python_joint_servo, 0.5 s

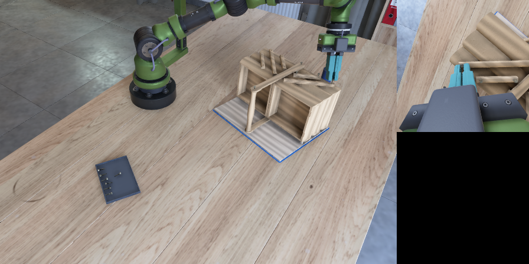R joints -50 65 -72 43 6 104 33, 553 203 954, 24 -33 -91, -83 -55 -2, 6. Camera 708 -728 1533, -41 59 -69, 82 57 1
arm.servo_j([-0.874, 1.130, -1.263, 0.745, 0.107, 1.819, 0.570])
arm.gripper.move(0.006)

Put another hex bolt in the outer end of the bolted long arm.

arm.servo_j([-0.880, 1.131, -1.262, 0.760, 0.115, 1.801, 0.574])
arm.gripper.move(0.000)
